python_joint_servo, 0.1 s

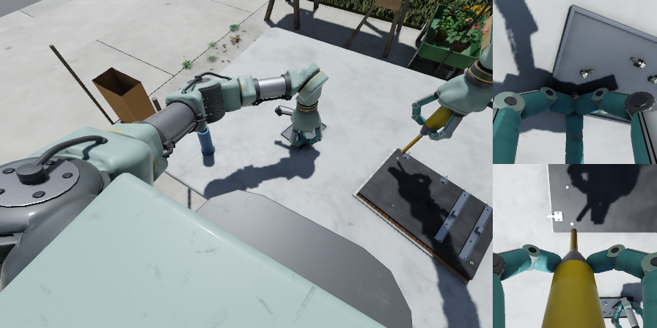R joints 101 17 -120 52 -93 92 49, 650 -194 930, -1 -2 -100, -68 74 0, 28, tips 0 -23 131, 19 10 132, -19 11 132. L joints 63 19 -72 70 -140 97 49, 579 89 766, 1 -17 -98, 84 53 -9, 0, tips 0 7 133, 7 -4 133, -6 -4 133. Torso joints 348. Base. Head 30 59. Camera 88 34 1367, 45 26 -86, 50 -87 0
right.servo_j([1.760, 0.299, -2.093, 0.911, -1.621, 1.597, 0.863])
right.gripper.move(0.028)
right.move_thumb(0.000, -0.023, 0.131)
right.move_index(0.019, 0.010, 0.132)
right.move_middle(-0.019, 0.011, 0.132)
left.servo_j([1.104, 0.339, -1.252, 1.215, -2.441, 1.700, 0.850])
left.gripper.move(0.000)
left.move_thumb(0.000, 0.007, 0.133)
left.move_index(0.007, -0.004, 0.133)
left.move_middle(-0.006, -0.004, 0.133)
torso.move(0.348)
base.move(0.000, 0.000, 0.000)
head.move(0.523, 1.021)

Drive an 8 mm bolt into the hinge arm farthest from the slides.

right.servo_j([1.801, 0.336, -2.057, 1.059, -1.608, 1.573, 0.705])
right.gripper.move(0.013)
right.move_thumb(0.001, -0.002, 0.117)
right.move_index(-0.008, -0.008, 0.105)
right.move_middle(0.002, -0.002, 0.115)
left.servo_j([1.131, 0.353, -1.255, 1.255, -2.435, 1.734, 0.862])
left.move_thumb(0.000, 0.003, 0.130)
left.move_index(0.002, 0.000, 0.130)
left.move_middle(-0.003, -0.001, 0.129)
head.move(0.521, 1.021)
